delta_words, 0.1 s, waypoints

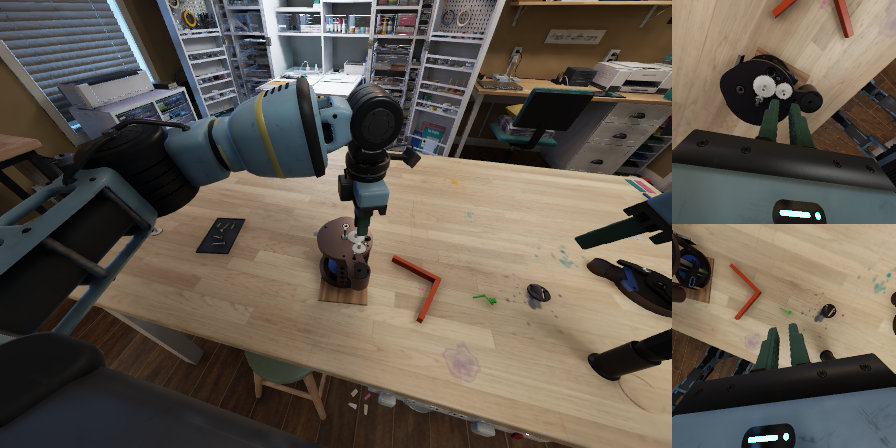R 386 248 226, -13 93 35, 94 0 35, 15. L 50 316 324, 0 100 0, 14 0 -99, 15. Base. Head 15 44. Camera 518, 0 69 72, 100 0 0

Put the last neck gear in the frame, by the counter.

R right 0 tipaway 0 L down 1 tipaway 0 B500542500 E499500
